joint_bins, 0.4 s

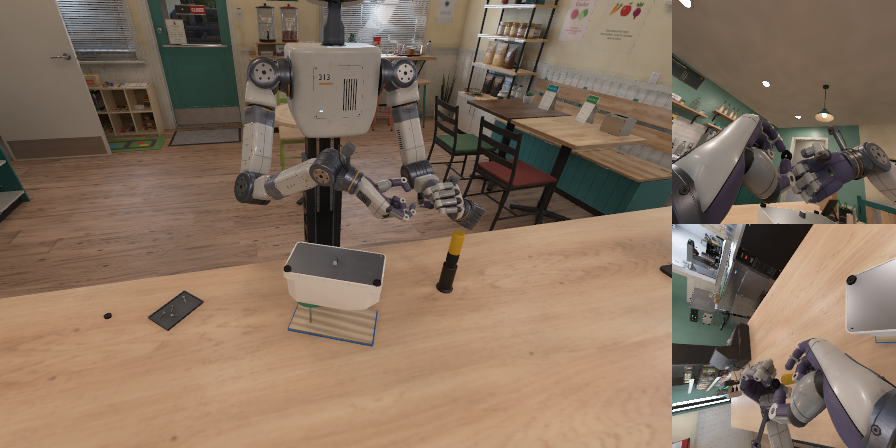R joints 28 13 -32 106 48 -55 101, 556 81 307, 1 100 -4, 82 -2 -57, 19, tips 17 23 107, 17 71 108, 6 43 74, -10 40 66, -21 39 60. L joints 18 10 -3 79 132 -66 -54, 560 93 309, 0 -100 3, -57 -2 -82, 4, tips 17 -32 107, 18 -59 108, 7 -44 66, -10 -41 59, -21 -41 54. Torso joints 759. Base. Camera 1192 -284 687, -81 22 -55, 25 97 2

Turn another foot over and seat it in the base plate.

128 128 128 128 128 128 128 50 128 128 128 128 128 128 128 128 128 128 128 128 128 128 128 128 128 128 128 128 128 128 3 128 128 128 128 128 128 128 128 128 128 128 128 128 128 128 128 128 128 128
